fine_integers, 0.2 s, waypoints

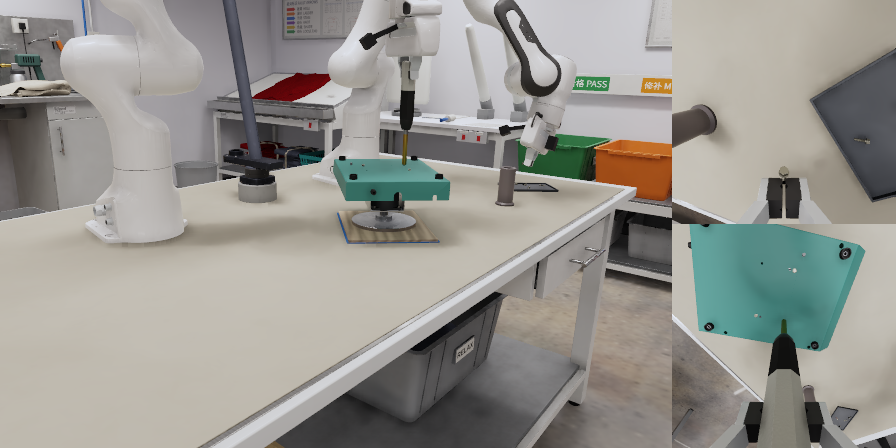R 402 75 328, 2 3 -100, -83 56 0, 28. L 501 550 93, -13 -25 -96, -13 96 -24, 2. Camera 1067 -962 345, -61 74 -28, 77 64 2
40193,7453,32763,-14628,27389,263,2789,50070,54986,9269,1744,-29634,3731,209

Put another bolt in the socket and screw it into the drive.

40182,7316,32389,-14638,27407,244,13,50286,51946,10432,3700,-28483,4546,377
